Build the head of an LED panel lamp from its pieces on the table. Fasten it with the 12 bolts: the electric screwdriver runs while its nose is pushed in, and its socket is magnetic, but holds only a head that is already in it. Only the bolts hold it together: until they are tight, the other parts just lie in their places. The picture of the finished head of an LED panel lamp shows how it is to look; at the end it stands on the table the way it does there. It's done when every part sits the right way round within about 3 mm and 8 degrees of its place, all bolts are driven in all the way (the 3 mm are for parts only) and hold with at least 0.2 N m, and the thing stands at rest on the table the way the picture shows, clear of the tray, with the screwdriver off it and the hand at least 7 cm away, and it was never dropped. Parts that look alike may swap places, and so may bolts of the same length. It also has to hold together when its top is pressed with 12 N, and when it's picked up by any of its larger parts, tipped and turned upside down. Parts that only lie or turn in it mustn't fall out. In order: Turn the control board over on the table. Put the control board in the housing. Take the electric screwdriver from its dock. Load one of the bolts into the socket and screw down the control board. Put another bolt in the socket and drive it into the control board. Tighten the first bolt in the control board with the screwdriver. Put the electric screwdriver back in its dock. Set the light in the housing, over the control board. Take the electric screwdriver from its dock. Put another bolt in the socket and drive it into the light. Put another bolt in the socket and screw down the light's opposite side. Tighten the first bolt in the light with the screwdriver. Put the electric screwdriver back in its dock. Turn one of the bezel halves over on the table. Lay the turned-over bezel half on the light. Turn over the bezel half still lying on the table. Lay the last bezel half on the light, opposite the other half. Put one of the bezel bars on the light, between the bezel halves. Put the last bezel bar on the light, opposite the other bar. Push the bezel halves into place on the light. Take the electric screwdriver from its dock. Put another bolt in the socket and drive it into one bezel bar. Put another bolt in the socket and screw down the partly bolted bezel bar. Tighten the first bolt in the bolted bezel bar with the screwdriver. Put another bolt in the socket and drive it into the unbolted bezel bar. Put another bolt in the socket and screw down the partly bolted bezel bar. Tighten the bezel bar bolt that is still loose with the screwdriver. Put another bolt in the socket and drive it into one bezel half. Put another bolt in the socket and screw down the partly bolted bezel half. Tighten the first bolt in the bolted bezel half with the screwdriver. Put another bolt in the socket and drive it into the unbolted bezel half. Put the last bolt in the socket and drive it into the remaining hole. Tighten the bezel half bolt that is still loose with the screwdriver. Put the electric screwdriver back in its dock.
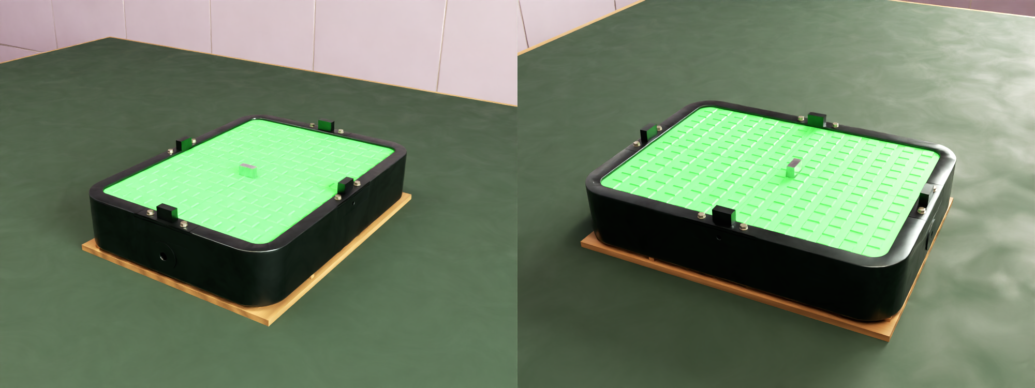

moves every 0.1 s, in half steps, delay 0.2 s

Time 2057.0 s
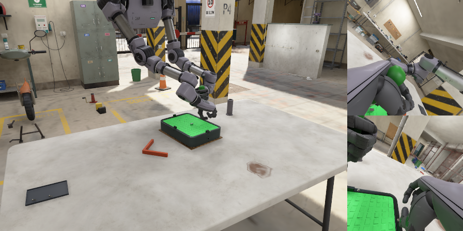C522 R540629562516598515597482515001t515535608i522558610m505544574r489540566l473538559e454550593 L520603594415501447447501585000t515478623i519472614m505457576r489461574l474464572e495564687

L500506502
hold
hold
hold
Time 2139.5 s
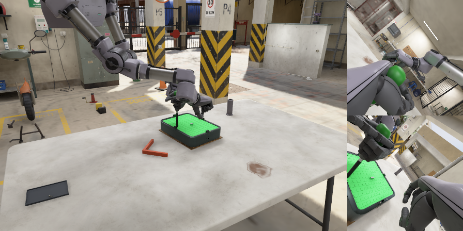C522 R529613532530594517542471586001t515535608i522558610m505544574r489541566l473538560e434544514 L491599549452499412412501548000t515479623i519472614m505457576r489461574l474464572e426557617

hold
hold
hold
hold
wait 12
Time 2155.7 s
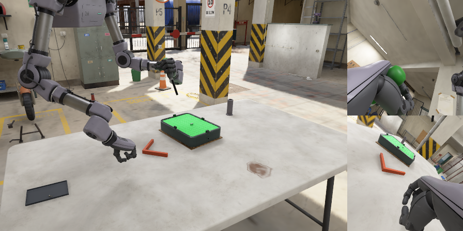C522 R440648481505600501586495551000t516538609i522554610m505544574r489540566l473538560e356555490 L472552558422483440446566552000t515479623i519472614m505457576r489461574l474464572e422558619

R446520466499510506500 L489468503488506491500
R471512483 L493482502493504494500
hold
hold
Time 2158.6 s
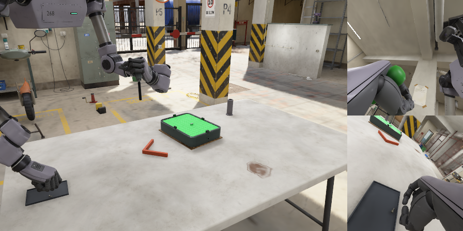C522 R379652441501600500598499519000t516538609i522554610m505544574r489540566l473538560e308552473 L441546511406483469468574559000t515478623i519472614m505457576r489461574l474464572e412558580

L500498500500500498500
L500498500
hold
hold
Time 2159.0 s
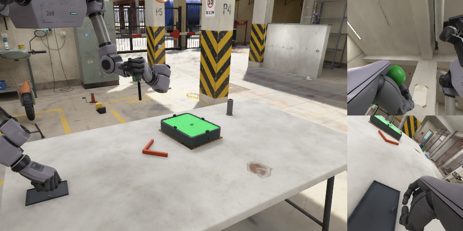C522 R379652441501600500598499519000t516538609i522554610m505544574r489540566l473538560e308552473 L441546511406484469468574559000t515478623i519472614m505457576r489461574l474464572e412558580

hold
hold
Li499514487
hold
hold
Li499515487
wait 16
Li499514487
hold
hold
Li499515487
hold
hold
hold
hold
hold
hold
hold
hold
hold
hold
hold
hold
hold
R500506500
R500516500
R502524500
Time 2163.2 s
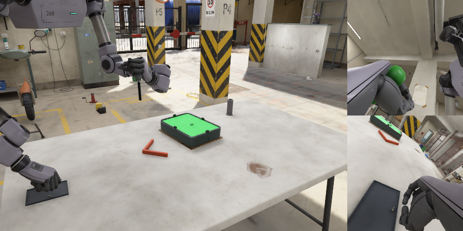C522 R379652441501600500598499519000t516538609i522554610m505544574r489540566l473538560e308552473 L441546511406484469468574559000t515478623i519472614m505457576r489461574l474464572e412558580

R502530500 Li499514487
R502530500
R500522500
R500512500 Li499515487
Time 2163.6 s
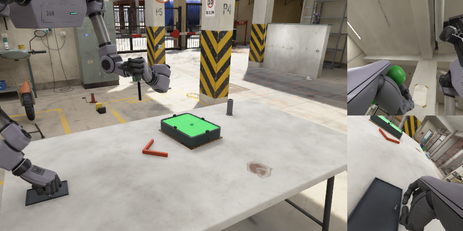C522 R379658441501600500598499519000t516538609i522554610m505544574r489540566l473538560e313554473 L441546511406484469468574559000t515479623i519472614m505457576r489461574l474464572e412558580

hold
hold
hold
hold
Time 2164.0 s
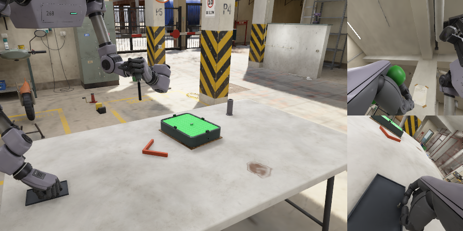C522 R379660441501600500598499519000t516538609i522554610m505544574r489540566l473538560e314554473 L441546511406484469468574559000t515478623i519472614m505457576r489461574l474464572e412558580

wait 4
R500502500
hold
R502502499
hold
hold
hold
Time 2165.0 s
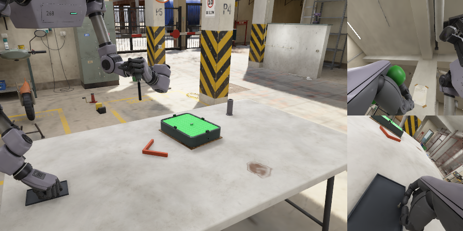C522 R379660441501600500598499519000t516538609i522554610m505544574r489540566l473538560e314554473 L441546511406484469468574559000t515478623i519472614m505457576r489461574l474464572e412558580

hold
hold
Li499514487
hold
hold
Li499515487
R500502500
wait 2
R500502500
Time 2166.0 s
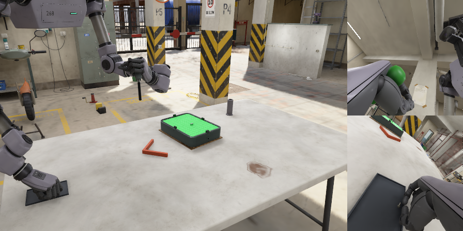C522 R379661441501600500598499519000t516538608i522554609m505544574r489540566l473538560e315554473 L441546511406484469468574559000t515478623i519472614m505457576r489461574l474464572e412558580

hold
Ri500501500
hold
Rt499500500
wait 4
Rt500499501
R500502502i500500501
R499502506
R496504507
R496504507 Li499514487
R496506507i500501501
R496508507
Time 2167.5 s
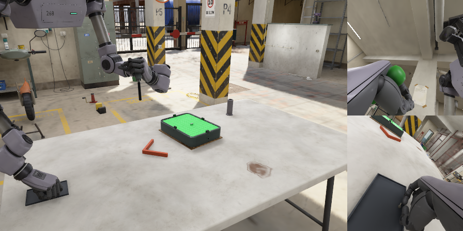C522 R378661441501600500598499519000t515538608i522554610m505544574r489540566l473538560e314554473 L441546511406484469468574559000t515478623i519472614m505457576r489461574l474464572e412558580

R493508511 Li499515487
R493506513
R490506514t500498502i500502501
R489506512
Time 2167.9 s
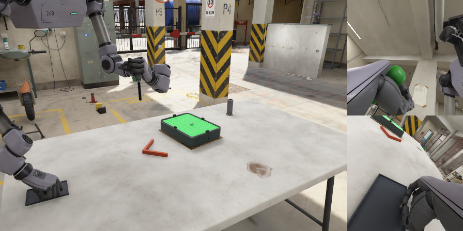C522 R378661443501600500598499519000t515539608i522554609m505544574r489540566l473538560e314554474 L441546510406484469468574559000t515478623i519472614m505457576r489461574l474464572e412558580

R489506512500502500500t501499501i500502502
R491506512
R493504513500504500500t501499500
R493502513i500500501
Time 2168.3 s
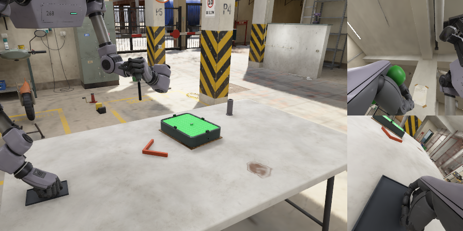C522 R376662445501600500598499518000t515538609i522556610m505544574r489540566l473538560e312554476 L441546510406484469468574559000t515478623i519472614m505457576r489461574l474464572e412558580

R492502515500504500500i500499500
R491504512500504500500
R493504511500504500500
R493502511500504500500t500500501
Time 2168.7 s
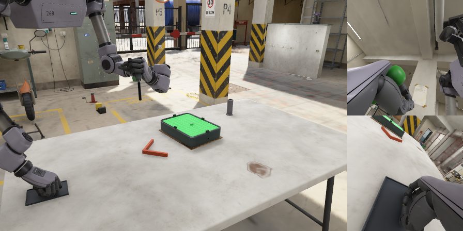C522 R375662447501600500599499516000t516537608i522555610m505544574r489540566l473538560e310554478 L441546511406484469468574559000t515478623i519472614m505457576r489461574l474464572e412558580

R491502512500504500500
R491502512500504500500
R494502509500504500500
R499502506
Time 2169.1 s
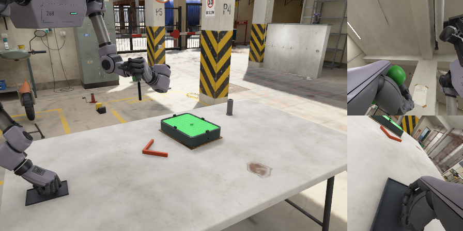C522 R374662449501600500599499513000t516538608i522555610m505544574r489540566l473538560e309553480 L441546511406484469468574559000t515478623i519472614m505457576r489461574l474464572e412558580

R499502504
Li499514487
hold
hold
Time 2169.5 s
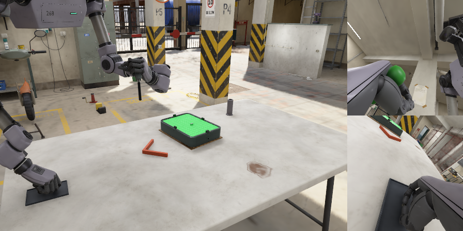C522 R373662450501600500599499512000t516538608i522555610m505544574r489540566l473538560e308553481 L441546511406484469468574559000t515478623i519472614m505457576r489461574l474464572e412558580

Li499515487
hold
Ri500501499
R500498502
R500494502t500498501
R500484500t500496500i500503500
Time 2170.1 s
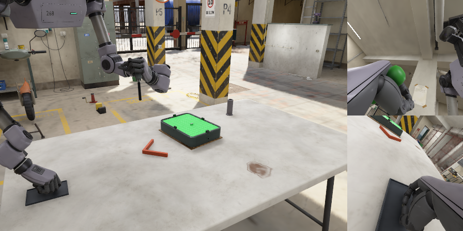C522 R373662450501600500599499512000t516538608i522555609m505544574r489540566l473538560e308553481 L441546511406484469468574559000t515478623i519472614m505457576r489461574l474464572e412558580

R500476498
R498474500t500498499
R496478501
R496486501
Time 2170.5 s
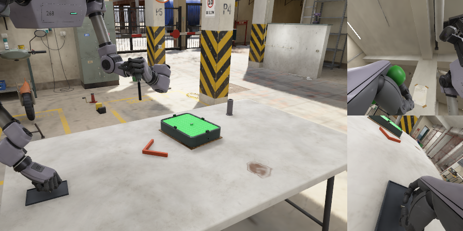C522 R373658450501600500599499512001t516535609i522558609m505544574r489540566l473538560e305552481 L441546511406484469468574559000t515478623i519472614m505457576r489461574l474464572e412558580

hold
hold
hold
hold
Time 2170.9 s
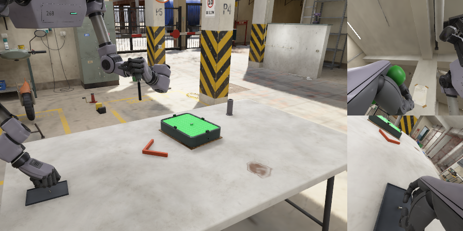C522 R372655450501600500599499512002t516534608i522558609m505544574r489540566l473538560e303551481 L441546511406484469468574559000t515478623i519472614m505457576r489461574l474464572e412558580

hold
hold
hold
Li499514487
hold
hold
Li499515487
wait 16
Li499514487
hold
R502498499502498500500
R506494493502496500500 Li499515487
R511488488504492499500
R515486487507484498500 L500500500
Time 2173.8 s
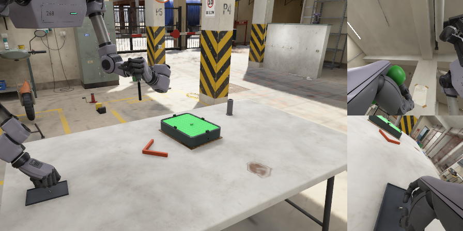C522 R373655450501600500599499512002t516534608i522558609m505544574r489540566l473538560e303551480 L441546511406484469468574559000t515479623i519472614m505457576r489461574l474464572e412558580

R513492487505476497500
R510502494500472498500
R503514505498472501500 L502500500
R495524513495476503500
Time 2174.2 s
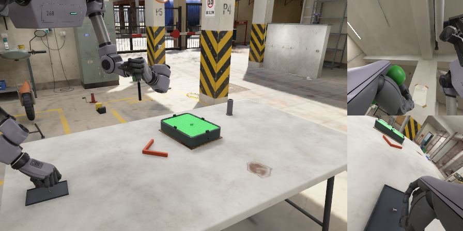C522 R375653448502600503597497525002t516534608i522558609m505544574r489540566l473538560e306551474 L441546511406484469468574559000t515478623i519472614m505457576r489461574l474464572e412558580

R492522515495482503500
R494512509
hold
hold
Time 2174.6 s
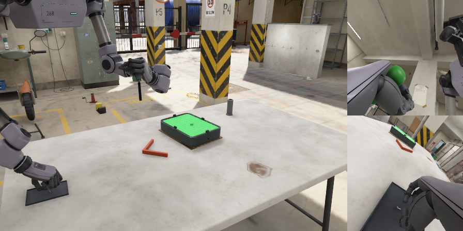C522 R374657450500600501591499541002t516534608i522558609m505544574r489540566l473538560e309553475 L441546511406484469468574559000t515478623i519472614m505457576r489461574l474464572e413558580

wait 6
Li499514487
hold
hold
Li499515487
hold
hold
hold
hold
hold
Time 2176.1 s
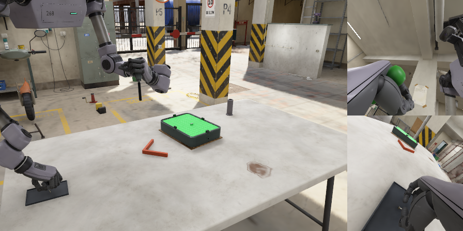C522 R374657450500600501591500540002t516534608i522558609m505544574r489540566l473538560e309553475 L441546511406484469468574559000t515478623i519472614m505457576r489461574l474464572e413558580

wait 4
R500502500
R500508498
R500512498
R500514498
R500514500
R500512500
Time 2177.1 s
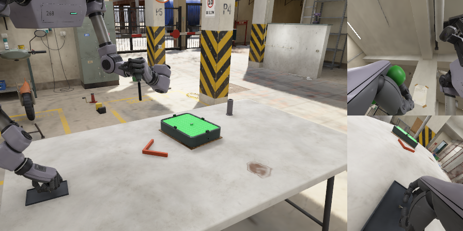C522 R374660450500600501591500540002t516534608i522558609m505544574r489540566l473538560e311554475 L441546511406484469468574559000t515478623i519472614m505457576r489461574l474464572e413558580

hold
R500502498 Li499514487
hold
hold
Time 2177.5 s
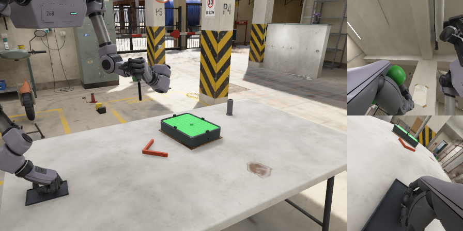C522 R374661450500600501591500540002t516534608i522558609m505544574r489540566l473538560e313554475 L441546511406484469468574559000t515479623i519472614m505457576r489461574l474464572e413558580

Li499515487
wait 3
R500502500
hold
hold
R502502500
hold
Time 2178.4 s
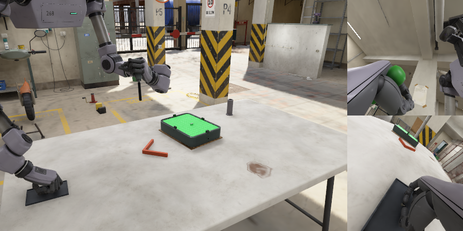C522 R374662449500600501591500540002t516534608i522558609m505544574r489540566l473538560e313554474 L441546511406484469468574559000t515478623i519472614m505457576r489461574l474464572e413558580

R500502500
Rt500500501
hold
Ri500500501
hold
Rt499500501
hold
hold
Li499514487
hold
Rt500499501
Li499515487
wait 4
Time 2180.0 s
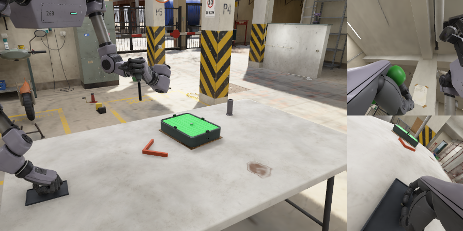C522 R374662449500600501591500540001t515535608i522558610m505544574r489540566l473538560e313554474 L441546511406484469468574559000t515478623i519472614m505457576r489461574l474464572e413558580

R501502502t500498501
hold
R501502504
Rt500500501i500499500
R500502502t500504500i500495500
Rt500505500
Ri499495500
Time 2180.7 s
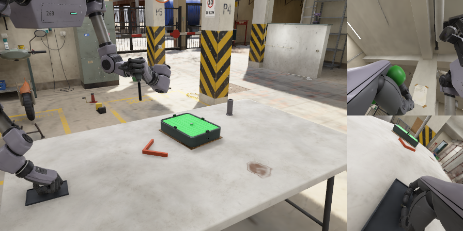C522 R374662450500600500591500541001t515535608i522557610m505544574r489540566l473538560e313554475 L441546511406484469468574559000t515478623i519472614m505457576r489461574l474464572e413558580

Rt500503500i500496500
R500500500t500503500
Rt500499500i500499500
Rt501501499i500497498m500500499r500500499l500500499
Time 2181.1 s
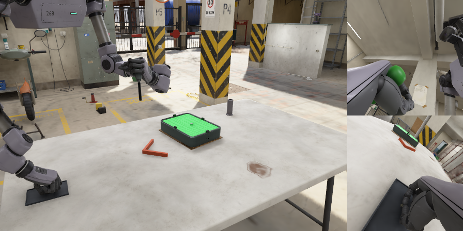C522 R374662450500600501591500540000t515539608i521551610m505544574r489540566l473538560e313554475 L441546511406484469468574559000t515478623i519472614m505457576r489461574l474464572e413558580

Rt501503497i500495496m500500497r500500497l500500497
Rt501504498i500496497
Rt501505498i500495497m500500497r500500497l500500497 Li499514487
Rt501503499i500496498m500500497r500500497
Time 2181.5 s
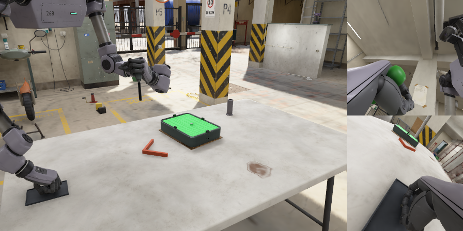C522 R374662450500600501591500540000t515539607i521551609m505544572r489540564l473538558e313554475 L441546511406484469468574559000t515478623i519472614m505457576r489461574l474464572e413558580

Rm500500497r500500497l500500498
Rm500500497r500500497l500501498 Li499515487
Rm500500497r500501498
Rl500501499
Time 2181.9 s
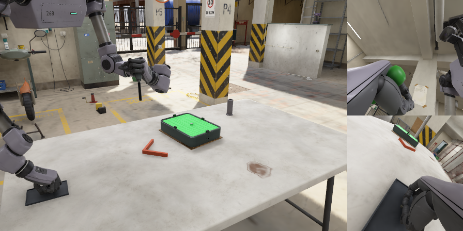C522 R374662450500600501591500540000t515540607i521551609m505544568r489540561l473538555e313554475 L441546511406484469468574559000t515479623i519472614m505457576r489461574l474464572e413558580

Rr500501499l500501499
Rr500501499
R500500500
R500496500
R500492500
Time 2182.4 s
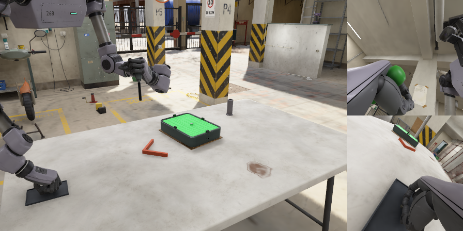C522 R374662450500600501591500540000t515540607i521551609m505544566r488541558l472539553e313554475 L441546511406484469468574559000t515478623i519472614m505457576r489461574l474464572e413558580

R500486500
R500480498
R500478498
R500480500t501503499
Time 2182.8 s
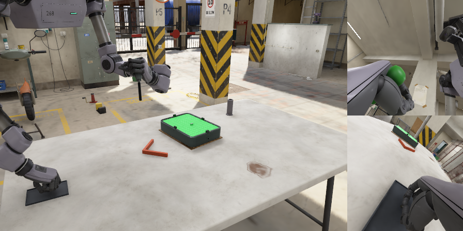C522 R374659450500600500591500541000t515540608i521550609m505544566r488542558l472539553e310553475 L441546511406484469468574559000t515478623i519472614m505457576r489461574l474464572e413558580

R500486500
R500492500
hold
hold
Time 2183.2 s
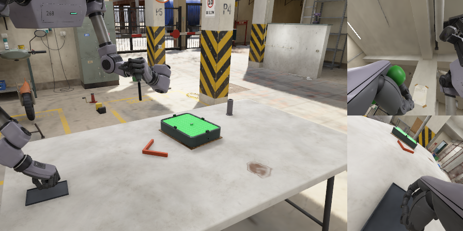C522 R374656450500600501591500540000t515540608i521550609m505544566r488542558l472539553e308552475 L441546511406484469468574559000t515478623i519472614m505457576r489461574l474464572e413558580

hold
Li499514487
hold
hold
Li499515487
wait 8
R502496500
R506488501
R514478501504502501500 L500500498
